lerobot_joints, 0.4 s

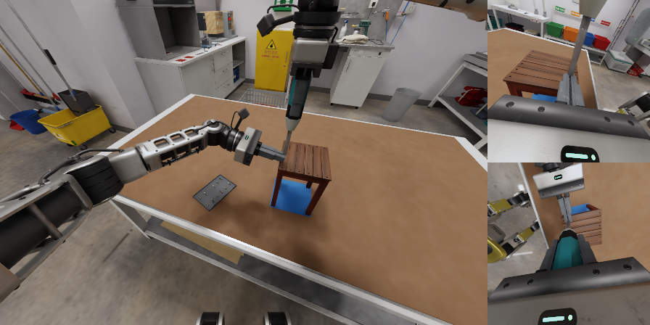R joints 116 28 -95 84 -67 100 -17, 463 -115 373, -1 0 -100, 96 -28 -1, 34. L joints 66 17 -77 65 -33 60 -89, 465 -105 223, -29 -94 -19, -96 30 0, 2. Torso joints 414. Base. Head 0 44. Camera 122 0 531, 72 0 -70, 0 -100 0
{"right_j1.pos": 116.0, "right_j2.pos": 27.5, "right_j3.pos": -94.9, "right_j4.pos": 83.8, "right_j5.pos": -67.3, "right_j6.pos": 100.0, "right_j7.pos": -16.6, "right_grip.pos": 31, "left_j1.pos": 66.0, "left_j2.pos": 16.6, "left_j3.pos": -77.2, "left_j4.pos": 65.5, "left_j5.pos": -32.9, "left_j6.pos": 59.6, "left_j7.pos": -89.1, "left_grip.pos": 1, "t1.pos": 414.4, "forward.pos": 0.0, "left.pos": 0.0, "turn_left.pos": 0.0, "pan.pos": -0.1, "tilt.pos": 44.1}

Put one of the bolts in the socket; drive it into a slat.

{"right_j1.pos": 116.1, "right_j2.pos": 27.4, "right_j3.pos": -94.8, "right_j4.pos": 83.7, "right_j5.pos": -67.2, "right_j6.pos": 100.2, "right_j7.pos": -16.6, "right_grip.pos": 1, "left_j1.pos": 65.8, "left_j2.pos": 16.7, "left_j3.pos": -76.9, "left_j4.pos": 65.7, "left_j5.pos": -32.5, "left_j6.pos": 59.6, "left_j7.pos": -89.3, "left_grip.pos": 0, "t1.pos": 414.6, "forward.pos": 0.0, "left.pos": -0.1, "turn_left.pos": 0.0, "pan.pos": -0.1, "tilt.pos": 44.1}
